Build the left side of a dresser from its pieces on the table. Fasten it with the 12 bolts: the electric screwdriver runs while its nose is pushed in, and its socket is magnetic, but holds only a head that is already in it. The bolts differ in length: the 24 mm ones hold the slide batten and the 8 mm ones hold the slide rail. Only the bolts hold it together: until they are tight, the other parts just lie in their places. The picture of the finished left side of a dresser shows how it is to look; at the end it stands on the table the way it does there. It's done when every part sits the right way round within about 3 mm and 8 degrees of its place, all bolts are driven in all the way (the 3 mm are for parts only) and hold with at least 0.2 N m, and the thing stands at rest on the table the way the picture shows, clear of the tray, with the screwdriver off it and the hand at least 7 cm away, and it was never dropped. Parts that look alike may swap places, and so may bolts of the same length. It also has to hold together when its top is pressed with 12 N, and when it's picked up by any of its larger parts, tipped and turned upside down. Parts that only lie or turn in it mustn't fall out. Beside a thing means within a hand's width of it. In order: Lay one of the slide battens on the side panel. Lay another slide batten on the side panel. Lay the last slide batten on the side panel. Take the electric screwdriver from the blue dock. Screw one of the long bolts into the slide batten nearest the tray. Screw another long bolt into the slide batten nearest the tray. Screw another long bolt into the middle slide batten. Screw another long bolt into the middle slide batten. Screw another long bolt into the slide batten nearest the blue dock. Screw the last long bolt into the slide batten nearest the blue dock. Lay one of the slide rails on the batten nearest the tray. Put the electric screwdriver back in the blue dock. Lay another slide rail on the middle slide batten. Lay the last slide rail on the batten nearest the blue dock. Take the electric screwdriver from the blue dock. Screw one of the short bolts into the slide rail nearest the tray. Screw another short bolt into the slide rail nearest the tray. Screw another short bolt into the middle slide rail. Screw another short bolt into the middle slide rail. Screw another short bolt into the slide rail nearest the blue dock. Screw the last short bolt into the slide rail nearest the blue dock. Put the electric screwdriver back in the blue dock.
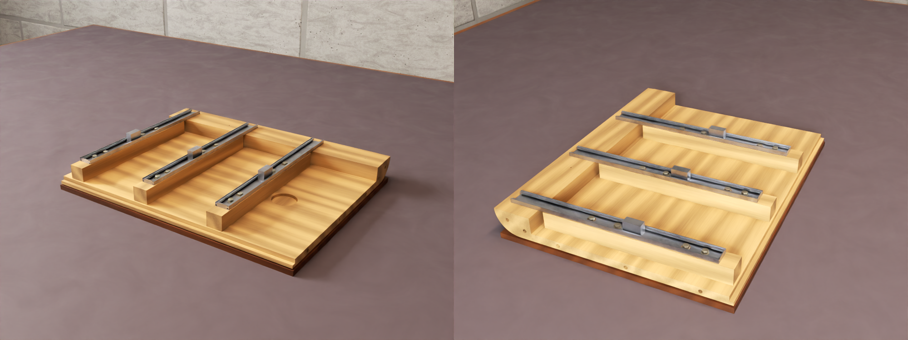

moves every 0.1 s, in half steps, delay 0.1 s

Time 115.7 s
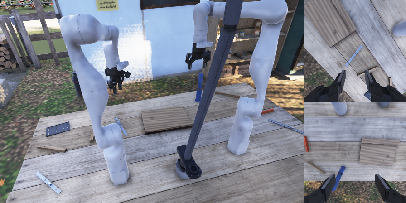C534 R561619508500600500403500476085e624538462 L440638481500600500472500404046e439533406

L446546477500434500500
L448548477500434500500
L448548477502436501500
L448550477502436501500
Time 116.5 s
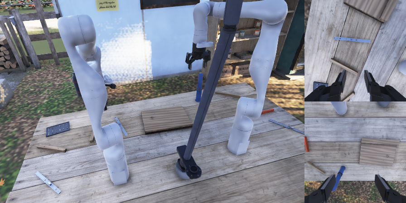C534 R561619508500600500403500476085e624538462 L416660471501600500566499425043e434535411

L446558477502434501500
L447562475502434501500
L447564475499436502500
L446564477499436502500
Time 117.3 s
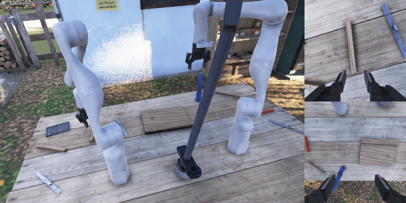C534 R561619508500600500403500476085e624538462 L395688462501600500600499503043e420543429

L499552497
L501538498
L502520501502500501500
hold
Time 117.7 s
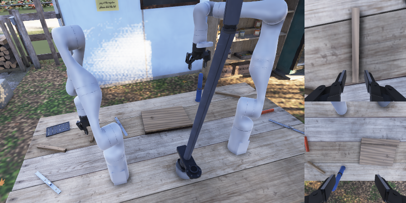C534 R561619508500600500403500476085e624538462 L394699461500600500600500506043e415547435

hold
hold
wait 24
L500502500
L500508500
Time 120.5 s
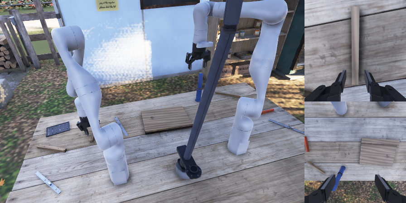C534 R561619508500600500403500476085e624538462 L395699462500600500600500506043e415547435

L503514499
L503520497
L501524498
L501522498
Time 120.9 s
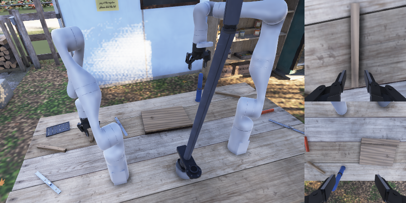C534 R561619508500600500403500476085e624538462 L395703461500600500600500506043e413550438

L501514498
L501506498
hold
hold
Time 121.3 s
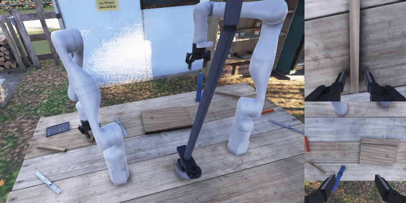C534 R561619508500600500403500476085e624538462 L395705461500600500600500506043e411551439

L500500500500500500460
L500500500500500500460
L500500500500500500460
hold
L500500500500500500476
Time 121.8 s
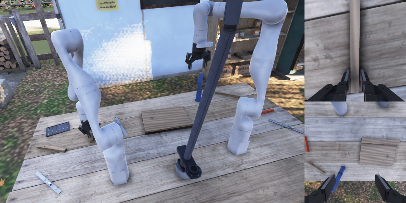C534 R561619508500600500403500476085e624538462 L395705461500600500600500507017e411551439

hold
L500496500
L500484500
L497468501
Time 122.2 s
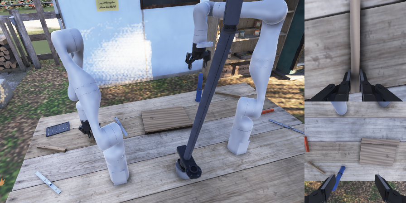C534 R561619508500600500403500476085e624538462 L395704461500600500600500506017e412550438

L497450501
L498442499
L500450500
L500470500
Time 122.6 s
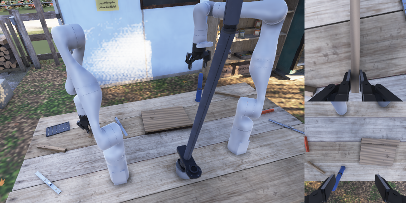C534 R561619508500600500403500476085e624538462 L395693461500600501600500507017e418544430

L500488500
hold
hold
hold
hold
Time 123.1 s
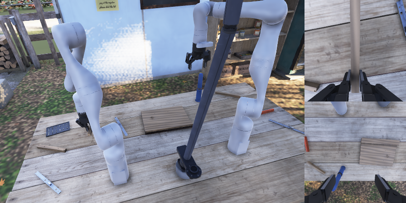C534 R561619508500600500403500476085e624538462 L395691461500600500600500506017e419543429

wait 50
R498500499500502500500 L504498501500502500500
R495502503497508501500 L510494507503508499500
R490504505495518503500 L524486516505518497500
R483506507490534505500 L543478528509530497500
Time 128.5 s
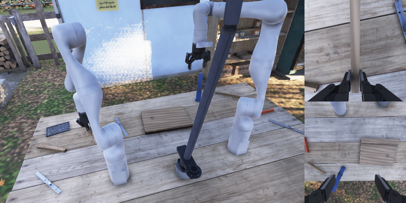C534 R560619509500600499402499480085e624538463 L396690462501600501600499502017e420543427

R476506511487546507500 L561472538513542493500
R474510515485554508500 L572466546515550492500
R471510514483558507460 L577464549518552491500
R471514514481558507460 L580464552519554491500
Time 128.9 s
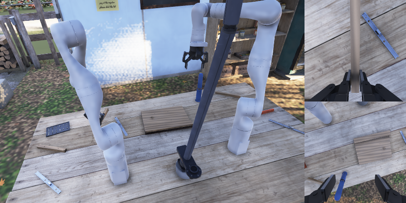C534 R555621511493599490402495517085e621541470 L410684471507599509595497470017e422540421

R470514516482558505460 L581464555519556493500
R472514516480558504500 L580464552521556494500
R470512516480558504474 L581466551521554494500
R471514514479558502500 L579468550525554495500
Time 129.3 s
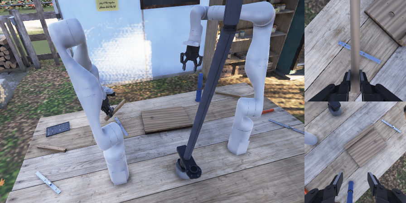C534 R548625515482596480422499562044e619543477 L429675483517596520571501430017e422538416

R469514513477556501500 L580470552526556498500
R468516515473556500500 L582474553527554500500
R470518516471556497500 L584474554527552500500
R469518513472554495500 L585476550529552501500
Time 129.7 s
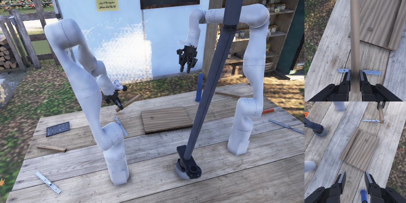C534 R541628518473592471455515588044e616547484 L447669495527592529538517409017e420539417

R469518513472554495500 L582478551532552504500
R468518515468552494500 L584480554534552504500
R470520516466552494500 L585482556534552506500
R471522514467550492500 L585484556535550509500
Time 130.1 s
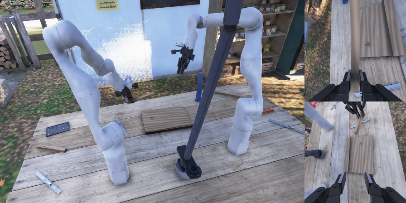C534 R535631520465586463488535593044e613552492 L463665504535586537504537407017e414543423

R471522514466550489500 L586484554537548509500
R469522513464548489500 L584484554539548510500
R472524514464548489500 L580484552539546510500
R471524512464546489500 L577488547537542509500
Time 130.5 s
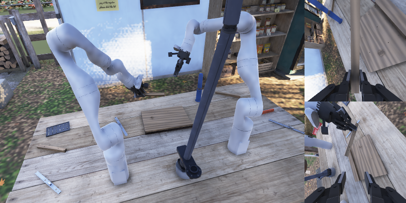C534 R528636524457579456525558578044e610557499 L481662516543578545469560426017e412548434

R470528507466542489500 L569492541533536508500
R465534497473532492500 L550496528523526505500
R463540484481522494500 L526498517513514504500
R465540477490512497500 L511500506506506502500
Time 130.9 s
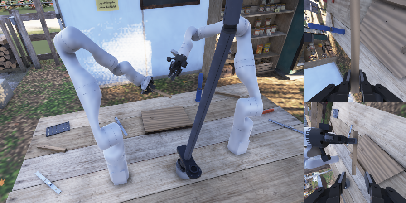C534 R520644523450571451550570551044e607562504 L494660524550571549449570450017e413552442

R470538476
R477528480
R485520487
R494510494
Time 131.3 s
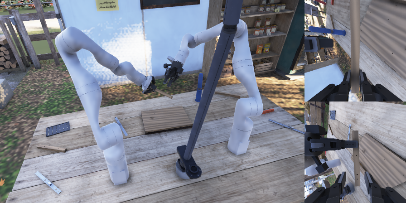C534 R516650519449571451551571549044e604563505 L495660524550571549449571451017e413552442

hold
hold
hold
hold
hold
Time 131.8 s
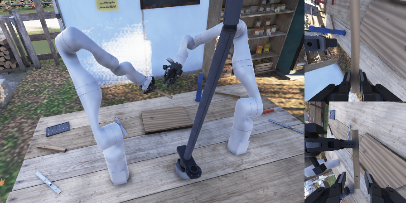C534 R515651519449571451551571549044e604562505 L495660524550571549449571451017e413552442

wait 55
R498500499
R495506496
R490512493
R487522489501498503500
R483526486501496503500
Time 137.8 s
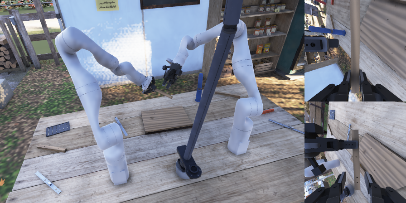C534 R514653518449571451551571549044e603563506 L495660524550571549449571451017e413552442

R481528486501496503500
R481526486
R485524489501498503500
R488518490
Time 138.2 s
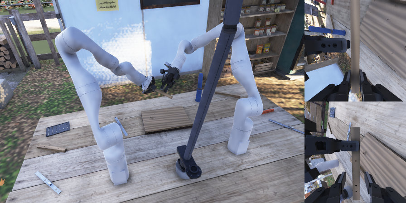C534 R510659515449570450548571551044e601566508 L495660524550571549449571451017e413552442

R493508496502500501500
R498502499
hold
hold
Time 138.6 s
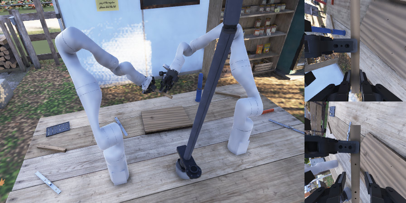C534 R509661514449570450547571552044e601566508 L495660524550571549449571451017e413552442

R502500501500500500460
R500500500500500500460
R500500500500500500460
R500500500500500500474
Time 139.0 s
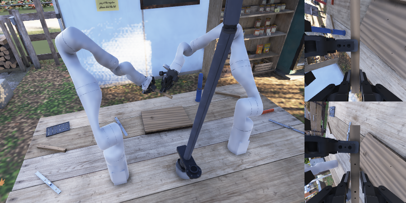C534 R509661514449570451547571552018e601566508 L495660524550571549449571451017e413552442

hold
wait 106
L500500500500500500527
hold
hold
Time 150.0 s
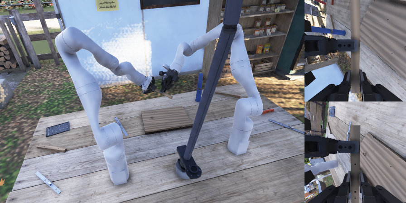C534 R509661514449570451547571552017e601566508 L495660524550571549449571451017e413552442

hold
hold
hold
hold
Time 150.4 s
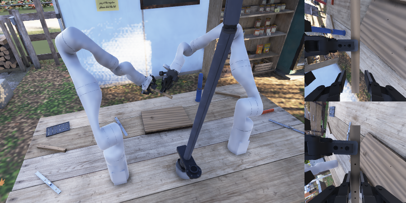C534 R509661514449570450547571552017e601566508 L495660524550571549449571451044e413552442

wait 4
L495494496
L488486490
L477472478
L470458468
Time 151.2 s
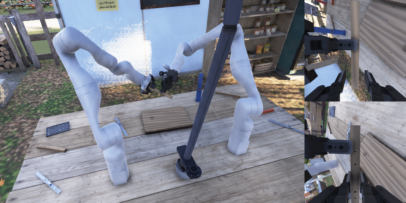C534 R509661514449570450547571552017e601566508 L492657522550571549449570451044e410550437

L459454464
L451460462496500501500e466484427
L439474456491496501500
L429488453489494503500
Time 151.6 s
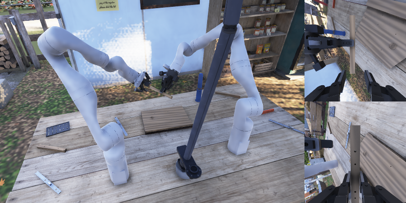C534 R509661514449570450547571552017e601566508 L482648513549573548449569448044e404546421

R498502499504496501500 L418504449486492506500
R497504497510490503500 L412512447484492505500
R495506494517480505500 L410516446484492505500
R494510494529468509500 L409520450484492505503
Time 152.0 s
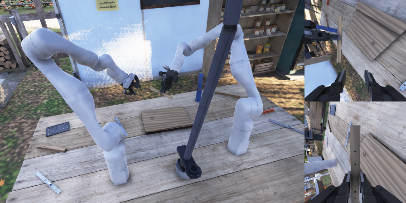C534 R508662513451572451541568560017e600566508 L463650502543580543450560438044e400545407

R489514494536458511500e489498496 L409520450484492505500
R486516491538452512500 L409520450482490505500
R488518492540450513500 L409520450483490507500
R490518493541450511500 L405522447483490507495
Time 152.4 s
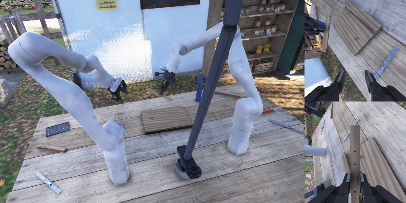C534 R506665512460581457509550586017e597565507 L444654491536586536452551428047e397545396

R488516492539450510500 L406522445483490507500
R486516491537448509500 L407524448485490508500
R488518492536446507500 L409524448485490508500e507496477
R487518489534444504500 L407524448485488508500
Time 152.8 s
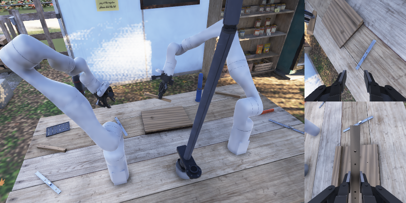C534 R503669510469589467470524592017e592564505 L424659479530591529456540420042e397546388

R488518492532444504500 L409526448484488510500
R487518494530444503500 L411528451484490510500
R488522492527442500500 L413530450487490508500
R490522491528440498500 L413530450487488508500
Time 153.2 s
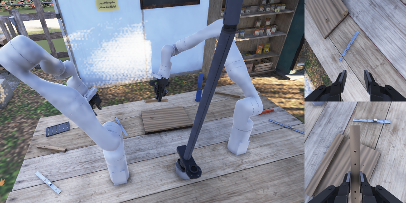C534 R500673509479595477433503574017e585565504 L405665468522595522460529413042e396546385

R492522493526440498500 L413530450486488510500
R490520493524440497500 L410528453486490510500
R488524490523440495500 L410530453486490510500
R488524492521440494500 L412532453486488510500
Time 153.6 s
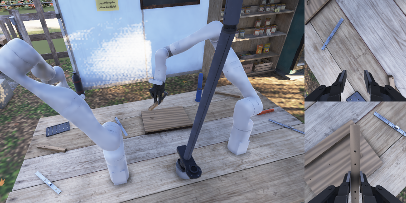C534 R498678507489599487407494536017e577566502 L385671458514598514466518408042e393548384

R490524493519440491500 L414534452488488511500
R490524493518440491500 L413534450488488511500
R490536493515450492500 L415536450488490511500
R495550496511464493500 L416536453488490511500
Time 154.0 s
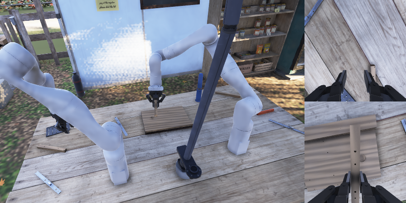C534 R496684505499600497400498493017e568570502 L367679447506600507473508404042e388551385

R497558497508478496500 L425542458489490509500
R499558497 L438546464491492508500
R498550499502498501500 L458556474494494506500
R500540500 L474562488
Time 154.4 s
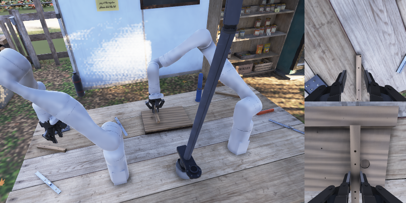C534 R496697505501600501401501483017e562576503 L353689439501600500479501402042e381557387

R498522499 L491558495
R500510500 L498542499
L501522503
L501508503499500502500
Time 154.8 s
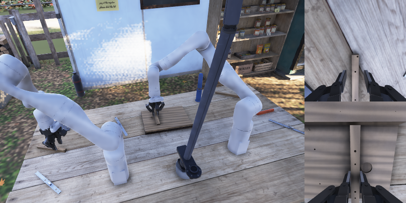C534 R495700505500600501401501483017e561577504 L352698438501600500479500402042e376561390

L500502500
hold
hold
hold
hold
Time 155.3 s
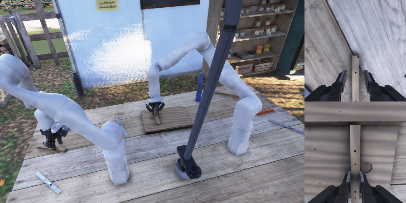C534 R495700505500600501401501483017e561577504 L352699438500600500479500402042e376561390

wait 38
R499500497 L500504500
R497502495 L500510500
R497504495 L503518499
R499506497 L503522499
R500506500 L501522498
